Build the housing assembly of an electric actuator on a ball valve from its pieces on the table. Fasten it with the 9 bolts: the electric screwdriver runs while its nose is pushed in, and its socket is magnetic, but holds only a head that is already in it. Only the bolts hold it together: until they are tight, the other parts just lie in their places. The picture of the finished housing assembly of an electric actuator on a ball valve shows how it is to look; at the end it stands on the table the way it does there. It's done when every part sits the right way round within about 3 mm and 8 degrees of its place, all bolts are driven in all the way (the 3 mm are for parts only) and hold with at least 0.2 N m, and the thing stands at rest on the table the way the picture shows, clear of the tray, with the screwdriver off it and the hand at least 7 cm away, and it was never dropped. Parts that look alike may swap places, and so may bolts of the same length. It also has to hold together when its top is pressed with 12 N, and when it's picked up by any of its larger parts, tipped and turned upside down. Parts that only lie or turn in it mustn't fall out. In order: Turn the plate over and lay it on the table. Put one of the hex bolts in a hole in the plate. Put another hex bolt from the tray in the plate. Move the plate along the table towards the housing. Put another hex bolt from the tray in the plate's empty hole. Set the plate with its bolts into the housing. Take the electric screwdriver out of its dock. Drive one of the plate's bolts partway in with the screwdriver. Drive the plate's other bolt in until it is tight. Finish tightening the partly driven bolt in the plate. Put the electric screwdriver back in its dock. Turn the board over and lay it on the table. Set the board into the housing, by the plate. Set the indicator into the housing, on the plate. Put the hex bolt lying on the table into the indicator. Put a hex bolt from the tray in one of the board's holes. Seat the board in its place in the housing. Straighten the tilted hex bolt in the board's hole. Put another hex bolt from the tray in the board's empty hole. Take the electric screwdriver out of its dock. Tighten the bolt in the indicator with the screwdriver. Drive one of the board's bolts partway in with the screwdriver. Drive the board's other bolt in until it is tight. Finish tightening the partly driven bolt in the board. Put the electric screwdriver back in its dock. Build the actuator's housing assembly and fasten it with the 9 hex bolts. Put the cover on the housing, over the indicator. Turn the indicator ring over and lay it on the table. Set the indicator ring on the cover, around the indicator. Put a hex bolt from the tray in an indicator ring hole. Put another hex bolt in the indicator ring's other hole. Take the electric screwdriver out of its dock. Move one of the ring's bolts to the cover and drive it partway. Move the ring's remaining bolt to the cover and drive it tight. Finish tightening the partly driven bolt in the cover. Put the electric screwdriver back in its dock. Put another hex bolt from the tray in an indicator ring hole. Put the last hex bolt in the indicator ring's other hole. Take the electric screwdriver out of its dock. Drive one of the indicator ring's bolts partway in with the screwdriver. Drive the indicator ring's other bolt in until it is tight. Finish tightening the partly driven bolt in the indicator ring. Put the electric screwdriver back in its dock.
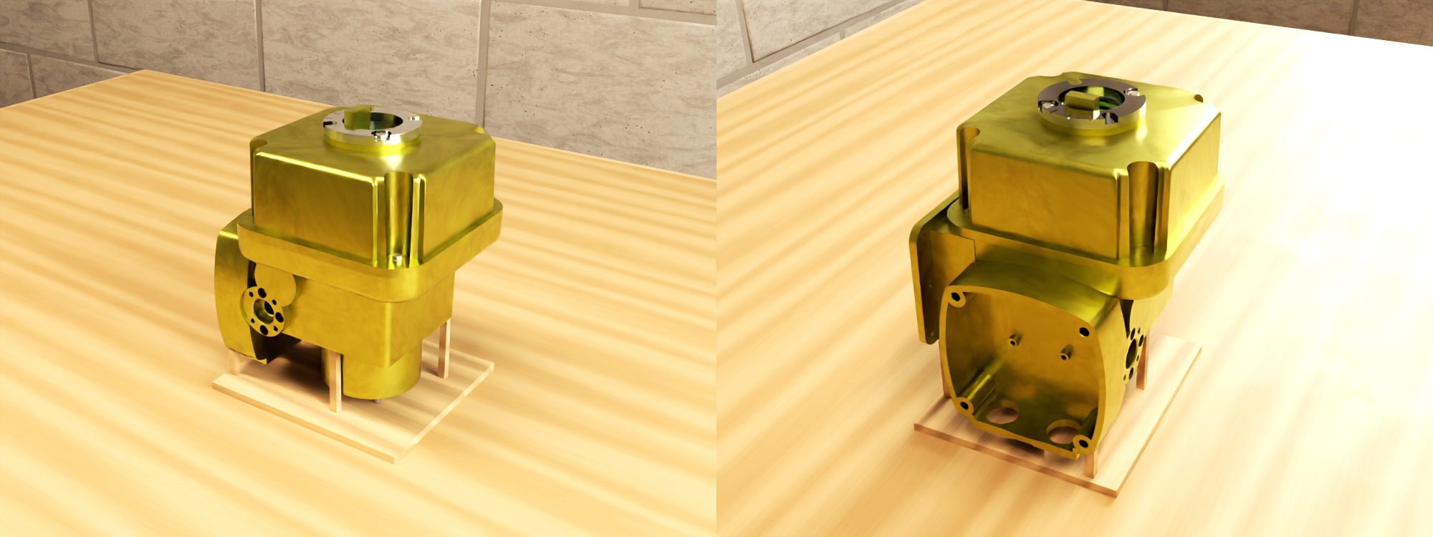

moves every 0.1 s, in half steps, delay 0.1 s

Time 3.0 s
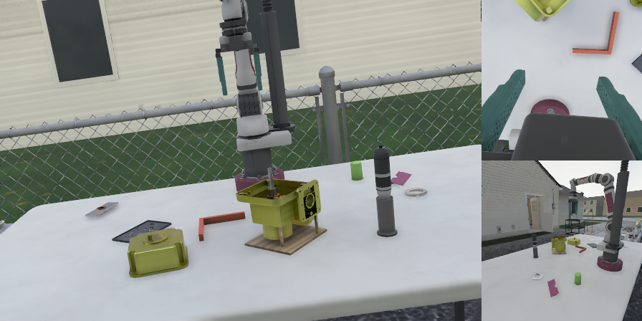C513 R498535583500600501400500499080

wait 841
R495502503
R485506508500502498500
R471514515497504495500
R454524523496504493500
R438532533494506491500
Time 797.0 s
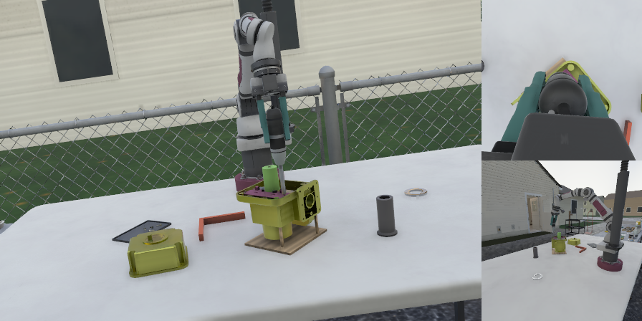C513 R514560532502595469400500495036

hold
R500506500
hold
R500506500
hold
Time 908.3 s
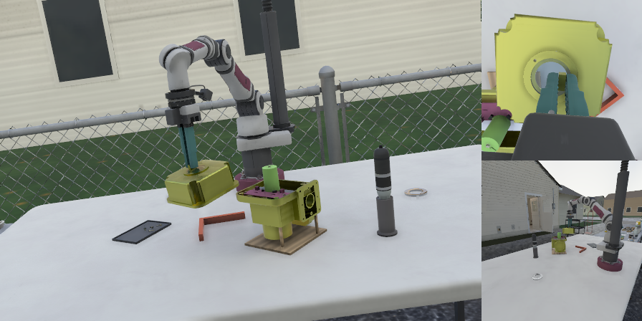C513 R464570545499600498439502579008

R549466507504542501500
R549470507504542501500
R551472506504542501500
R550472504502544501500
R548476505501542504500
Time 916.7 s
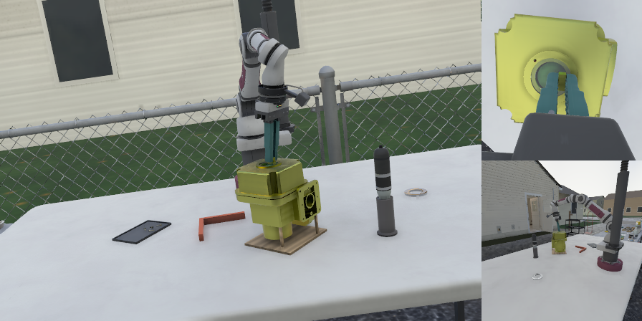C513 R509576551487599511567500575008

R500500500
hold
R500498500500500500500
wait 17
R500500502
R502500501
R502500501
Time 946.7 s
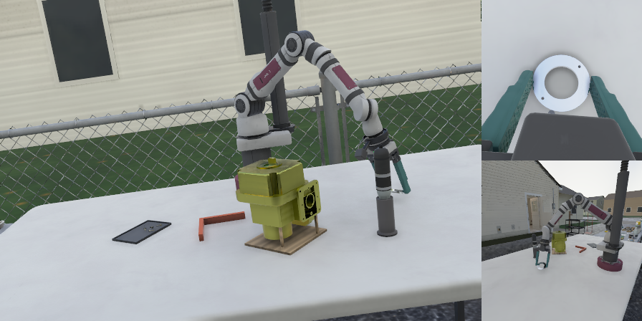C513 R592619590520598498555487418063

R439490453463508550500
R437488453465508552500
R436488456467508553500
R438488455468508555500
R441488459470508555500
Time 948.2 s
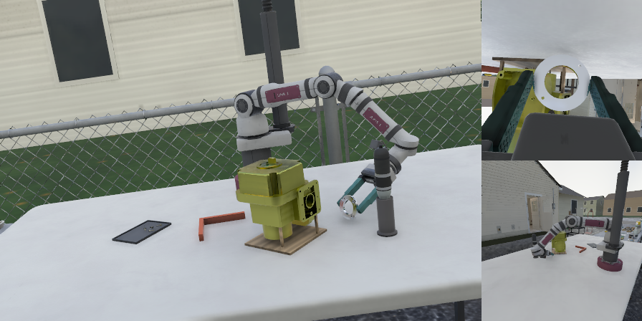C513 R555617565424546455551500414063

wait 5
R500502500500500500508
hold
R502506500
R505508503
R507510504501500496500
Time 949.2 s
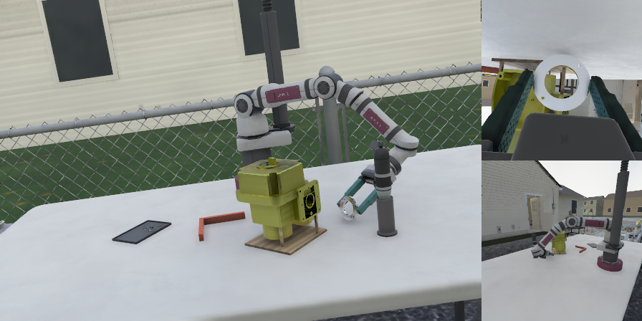C513 R555618565424547455551500414063

R510508506507500486500
R510506508511500479500
R510506506514502474500
R510506506518502471500
R507504504518500471500
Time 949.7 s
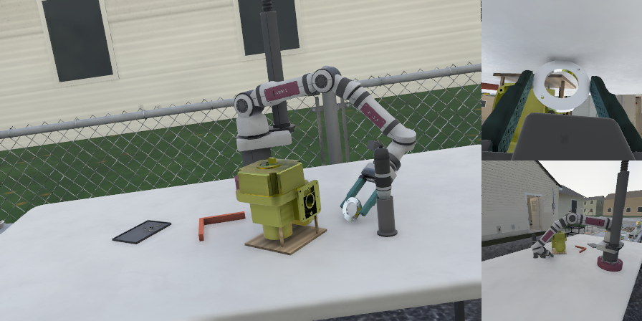C513 R558621567433563460551500414064

R507504502518500471500
R505506503518500471500
R505506505518500471500
R505506505520500471500
R505508503517500469500
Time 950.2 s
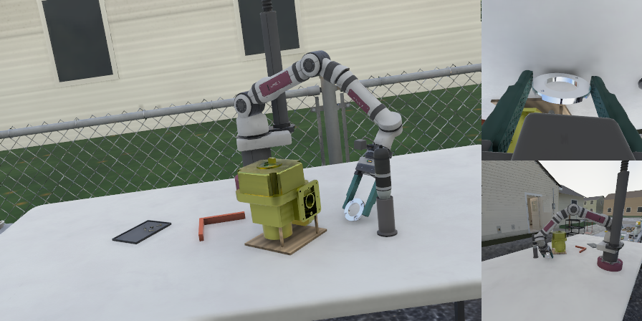C513 R560622568451582471551500414064

R505508503517500469500
R505506503518500471500
R504506501518500471500
R502508501518500471500
R502510501518500471500
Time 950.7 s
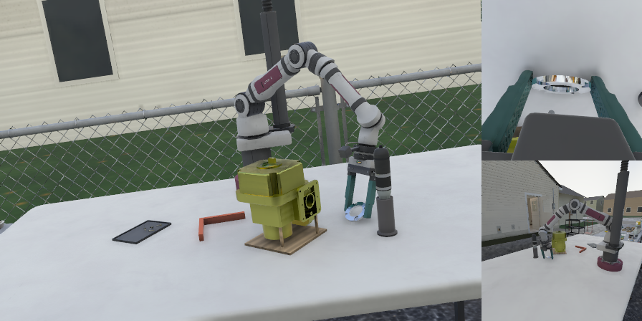C513 R562625569480597489551501414063

R502510501516500473500
R502508501513500478500
R502506501509500486500
R500502500
hold
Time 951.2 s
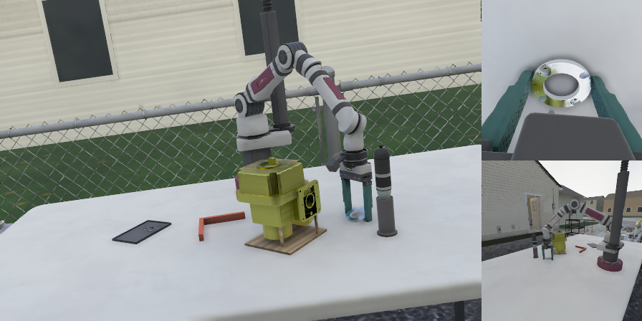C513 R562626570499600500551501414063

R500500500500500500500
hold
hold
R500502500500500500514
R500502500500500500508
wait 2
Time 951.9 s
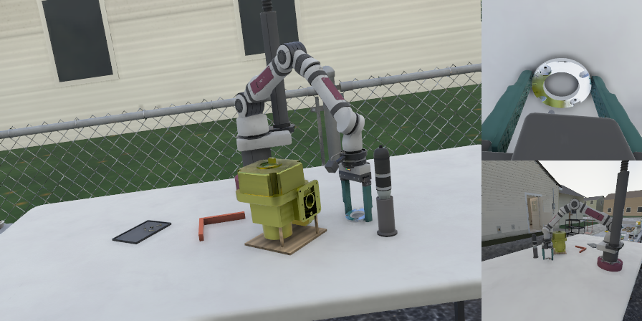C513 R562626570500600501551501414071

hold
hold
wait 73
R497500503
hold
R500502500500500500460
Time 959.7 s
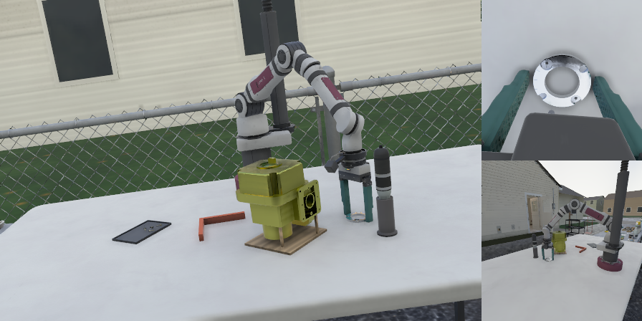C513 R562626570500600500551501414071

R500502498500500500460
R500502500500500500460
R500500500500500502490
R500500500500500502490
R500502500500500500490
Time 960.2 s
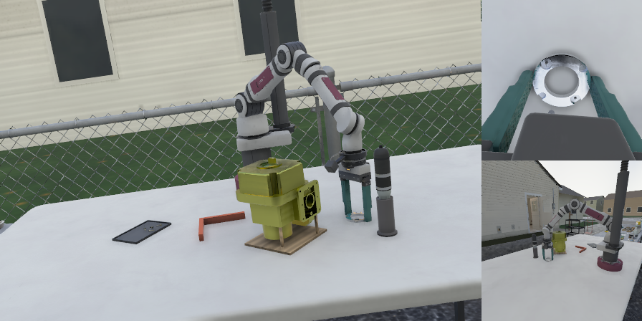C513 R562626570499600500551501414063

hold
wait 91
R500500500
R500496500
R498488500
R496470499500502500500
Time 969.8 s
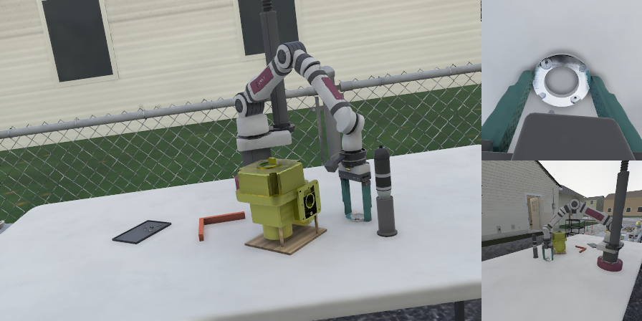C513 R562626570499600500551501414063

R489450496502506500500
R482430494502510500500
R477414491500516500500
R470408487500520500500
R461408485500524502500
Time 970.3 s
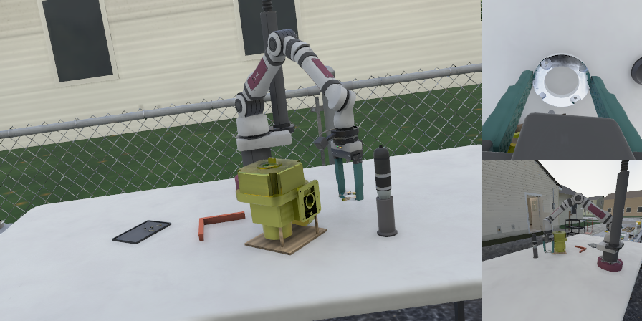C513 R558608568500600500542500409063

R455406484500528502500
R449406483500532502500
R444412482502536501500
R440416480502540501500
R432422475500546502500
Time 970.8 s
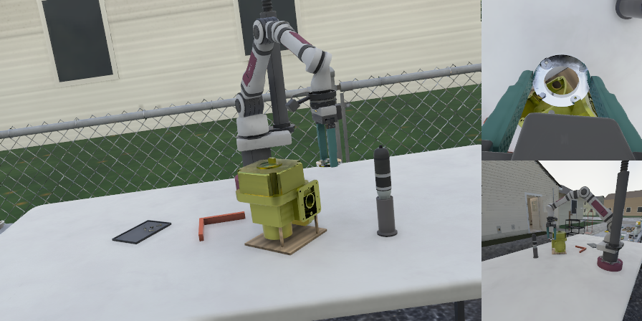C513 R544583563500600500513501401063

R425430471500548500500
R416446467500552500500
R411464464500556502500
R411484464500556502500
R416500467499552502500
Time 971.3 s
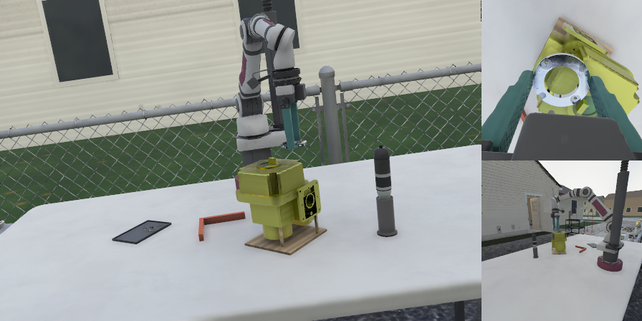C513 R523568554500600501465501406063

R430510474499542502500
R448516482499532502500
R469516489498520500500
R484512494500510500500
R493508498
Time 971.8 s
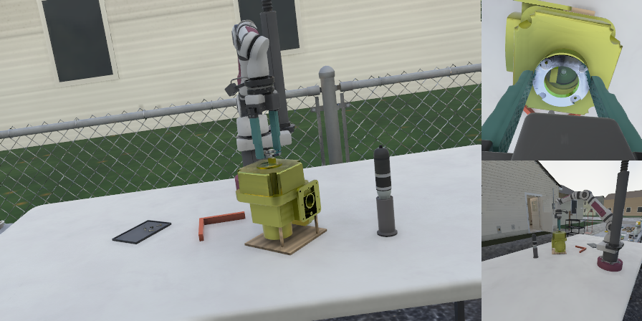C513 R508571549500600500438500421063

hold
hold
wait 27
R500506500
R502512500
R502512500
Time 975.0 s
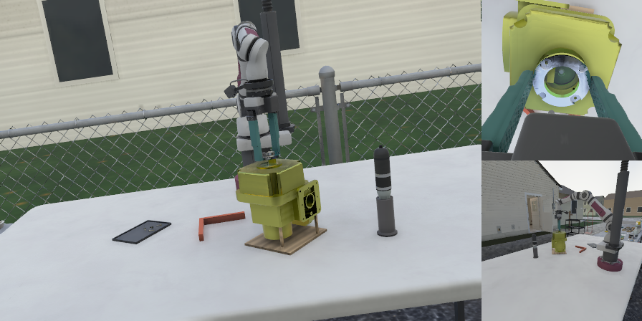C513 R508573549500600501438500422063

R502512500
R500510500
R500508500
R500508500
R500506500
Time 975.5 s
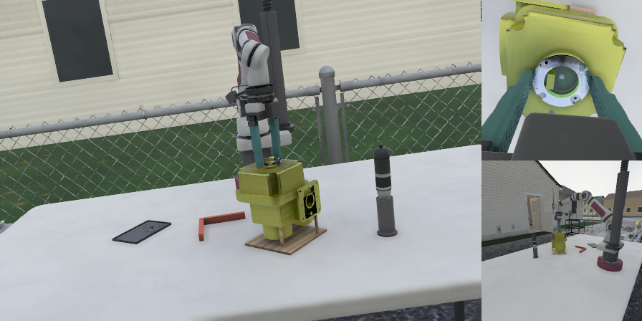C513 R508576549500600501438500422063

hold
hold
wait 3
R500500500500502500514
R500500500500502500509
hold
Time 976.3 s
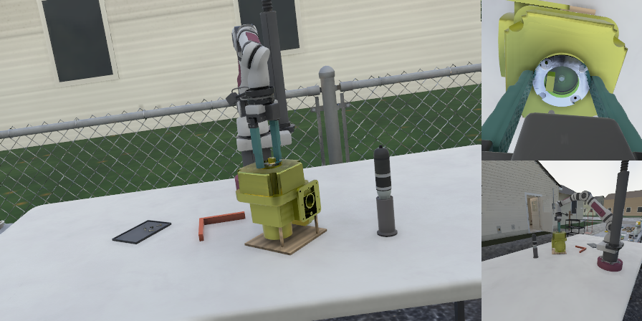C513 R508577549500600501437500422063

hold
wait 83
R500498500
R499494502
R495488505
R489482507500502500500
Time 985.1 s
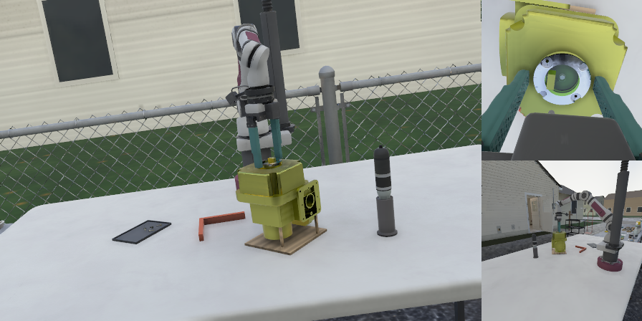C513 R508575549500600500437500422072

R474478512500506500500
R456478523500508498500
R440482531500512498460
R427490538500516498460
R418500544500518498460
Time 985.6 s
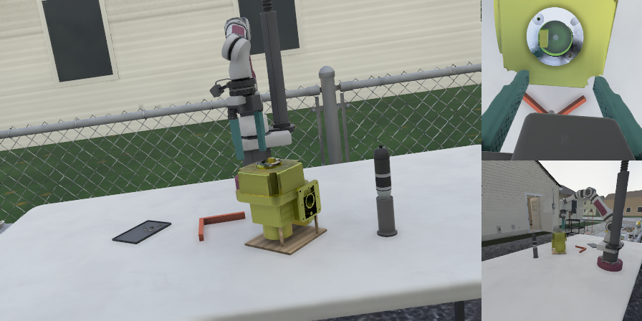C513 R494570556502600499430501429059

R412508546500518500460
R412516546500518500465
R412522546498518500500
R415528547498518500500
R417532547500518500500
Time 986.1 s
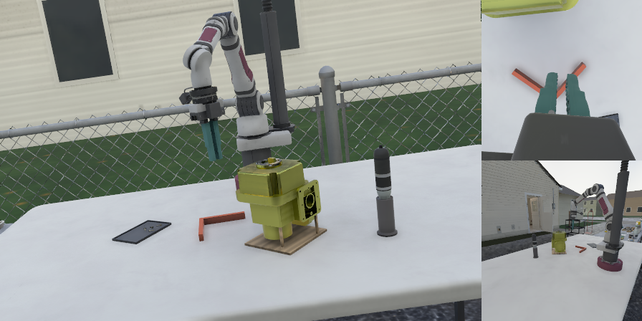C513 R473574567503600497419500441010

R419536546500518500500
R419540548500516500500
R421542548500516500500
R422546545499516502500
R424552545499516502500
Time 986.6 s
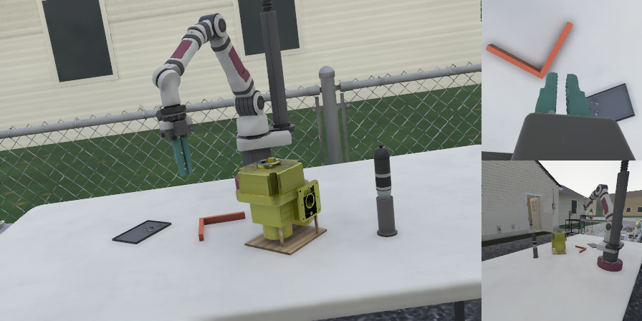C513 R451585580504600495411501454010

R424556545498516500500
R424558545498516500500
R426560542499516502500
R428564542499516502500
R432568541499514502500
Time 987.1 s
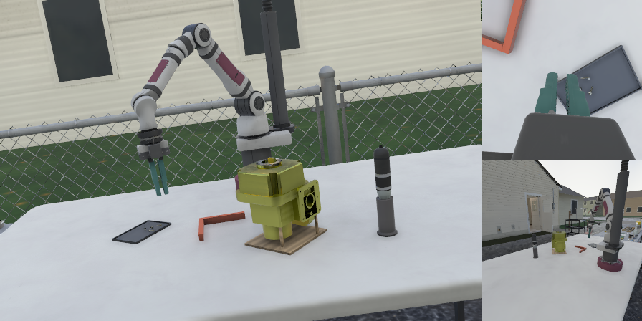C513 R431601591504600492405501468010

R437568538499512502500
R442566534499512502500
R452558530499510502500
R464546521499508502500
R475532514500506502500
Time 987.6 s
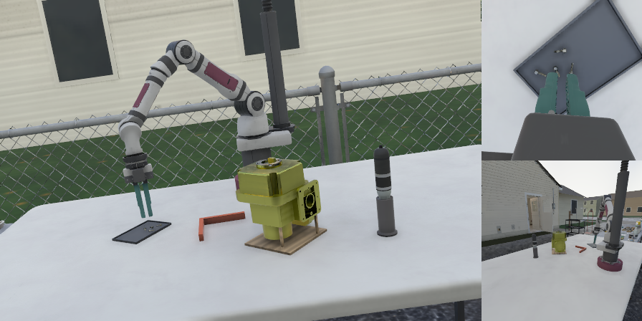C513 R415618601503599490402501478010

R484520510501504504500
R493512506
hold
R498500500500500500500
hold
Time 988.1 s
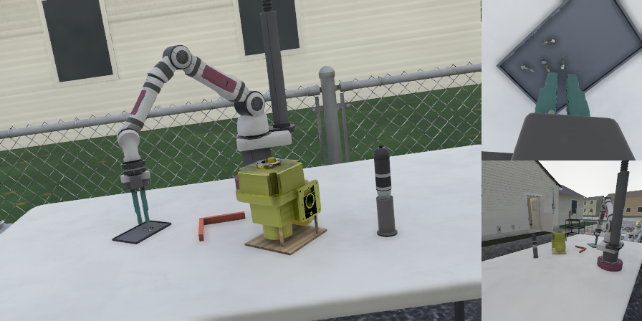C513 R413622603502599490402500481010

hold
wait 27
R501504504500498500500
R500510510500496500500
R500512508
R499512504
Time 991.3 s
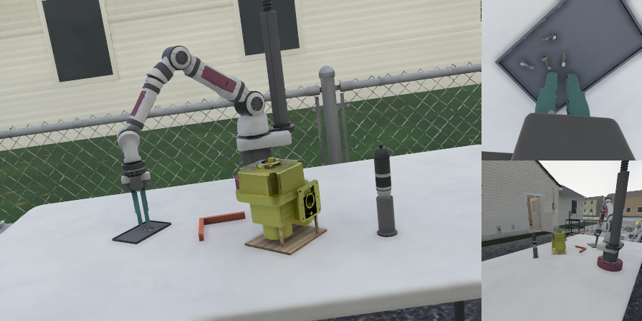C513 R412623604502599490402500479010

R499510502
R500506500
R500504500
hold
R501502496
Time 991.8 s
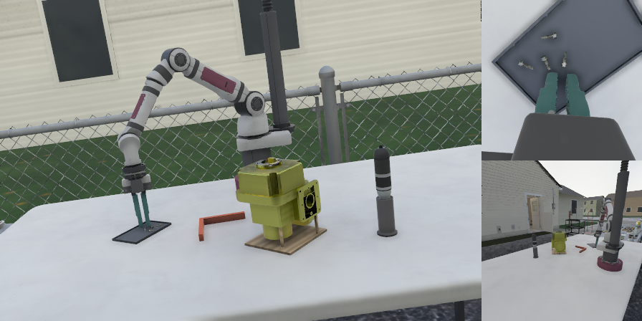C513 R412625604502599490402500479010

R502500491
R502500491
R500500492
R502500491
R502500491
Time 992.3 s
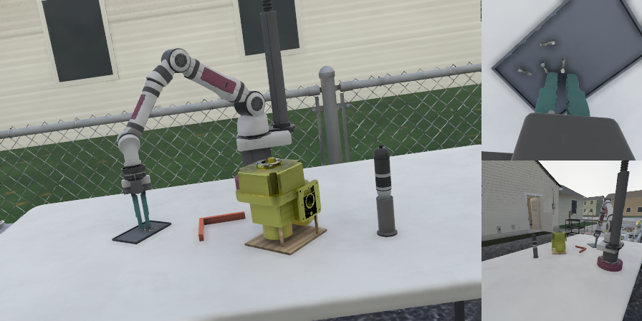C513 R413625602502599490402500479009

hold
hold
hold
hold
hold
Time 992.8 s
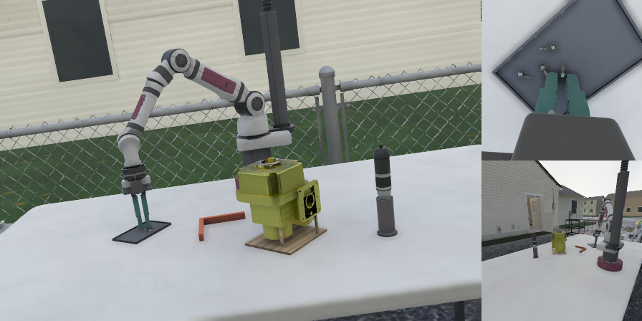C513 R413625601502599490402500479010

hold
R500502500
R500504500500502500500
hold
R502504500
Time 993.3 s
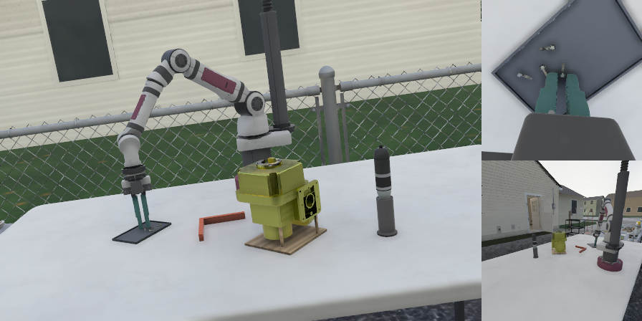C513 R413625601502599490402500480009

R502504500500500500491
hold
hold
hold
hold
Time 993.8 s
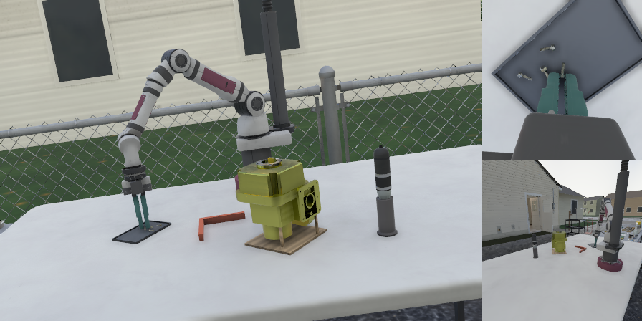C513 R413625601502599490402500480006

hold
R500502500
hold
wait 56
R502500500
R502494500500502500500
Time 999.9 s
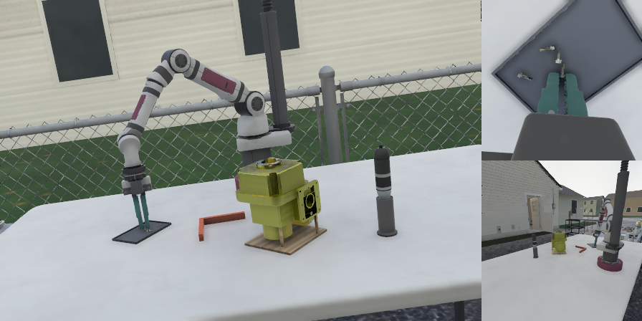C513 R413625601502599490402500480006

R507482494499506496500
R516468490498512492500
R529454483499522488500
R541440476500530482500
R552432469498538476500
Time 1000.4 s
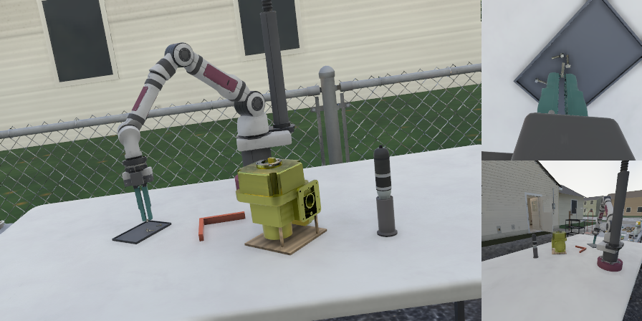C513 R419615597508599488400508496006

R561430463497544472500
R569430461498548467500
R570430459500548465500
R570434459503548462500
R570438459503548462500
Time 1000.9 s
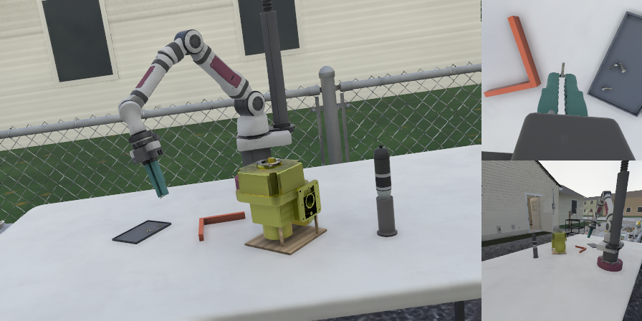C513 R437596587528594481415534540006

R568442457505548462500
R570444457507546459500
R572448456509544459500
R571454454508544457500
R573456454510542456500
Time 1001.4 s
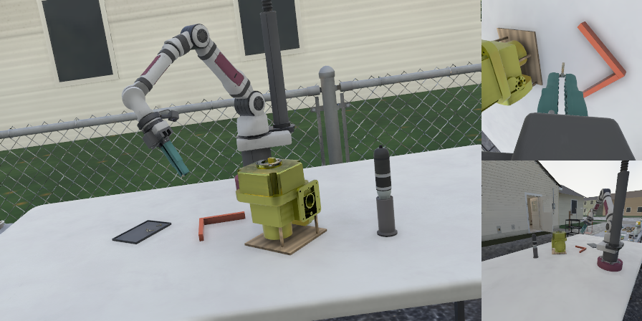C513 R456581575549582471456553573006

R574456456512542456500
R572462456514540454500
R572468456516538453500
R572474456517536453500
R570478459517534451500
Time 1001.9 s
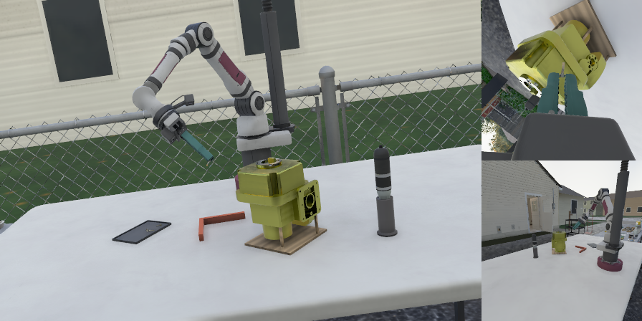C513 R474572564565565461503549587006

R568482459517532451500
R566488459519530450500
R564492460521526450500
R562494460519524452500
R555500464516522457500
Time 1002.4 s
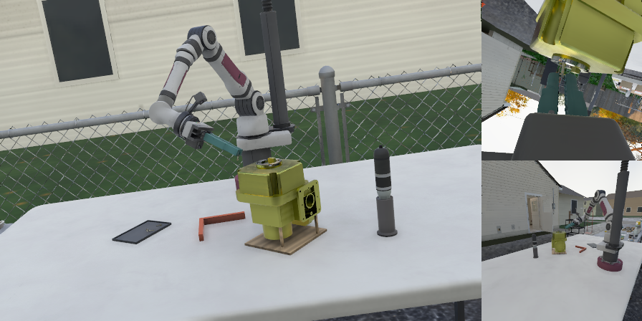C513 R493569553578541452543520588006

R545504473514516466500
R532504480510510475500
R518504488506506484500
R509504494502504493500
hold
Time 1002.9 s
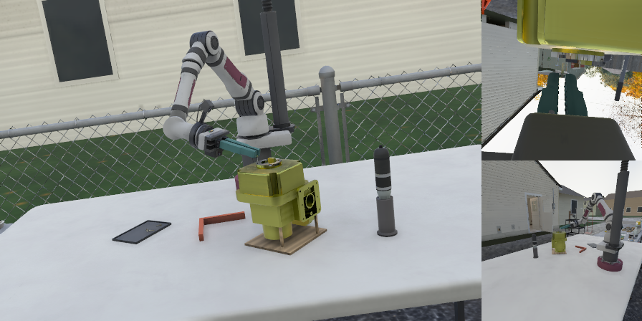C513 R502569548580527447556499583006

hold
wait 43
R500500500500500498500
R498504500499500496500
R497508503499500496500
R499508502499500496500
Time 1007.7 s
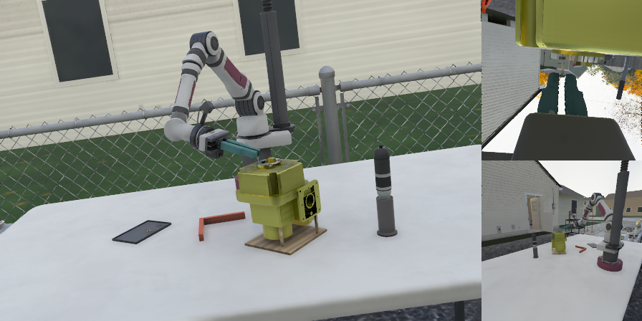C513 R502570547580525446556499583006

hold
R500500500
hold
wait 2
R500504500
R500506500
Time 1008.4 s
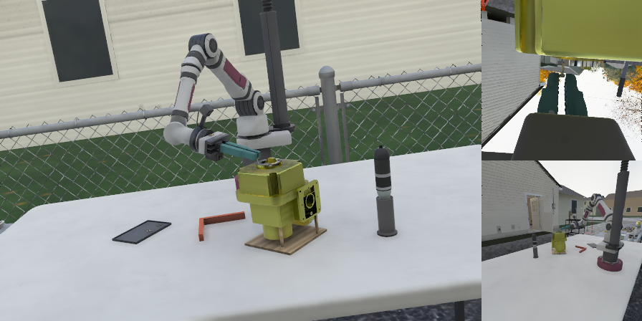C513 R502571548581524446556498583006

R500506500
R500506500
R500504500
R500504500
hold
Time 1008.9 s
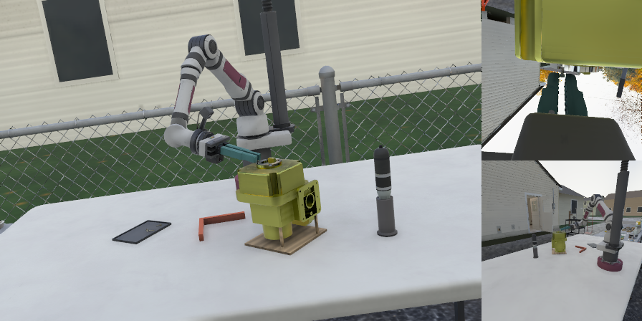C513 R502572548581524446556498583006

hold
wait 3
R500500500500500500514
R500500500500500500504
hold
hold
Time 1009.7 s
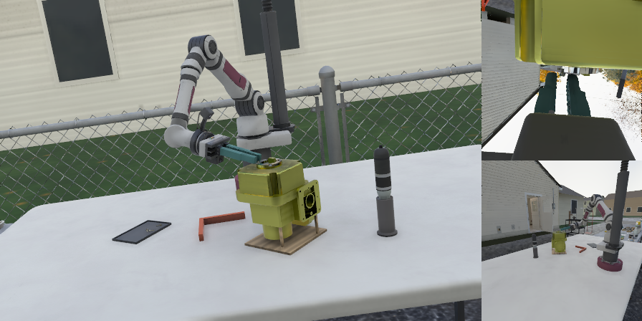C513 R502573548581524446556498583010

hold
hold
hold
hold
hold
